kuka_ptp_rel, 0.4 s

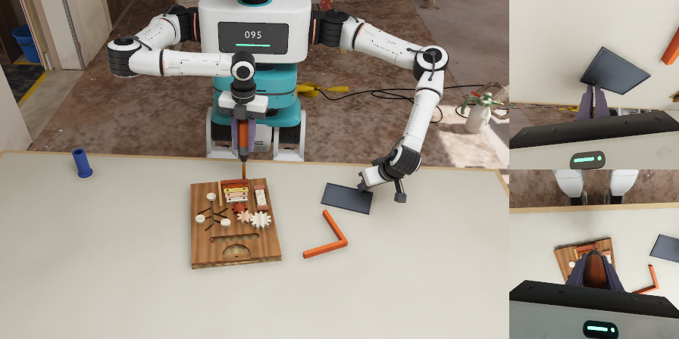R joints 97 17 -93 112 -84 87 -75, 344 -16 173, 0 -1 -100, 17 98 -1, 33. L joints 84 59 -113 82 -66 86 40, 345 357 30, -50 -21 -84, 40 -92 0, 6. Torso joints 349. Base. Camera 1364 76 975, -75 -4 -66, -6 100 0

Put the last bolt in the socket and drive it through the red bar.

R: PTP_REL {A1 -0.18, A2 -0.27, A3 -0.16, A4 -0.10, A5 -0.24, A6 -0.17, A7 0.16}
R: GRIP(23.5)
L: PTP_REL {A1 0.40, A2 0.12, A3 0.16, A4 0.43, A5 0.04, A6 0.38, A7 0.44}
L: GRIP(8.0)
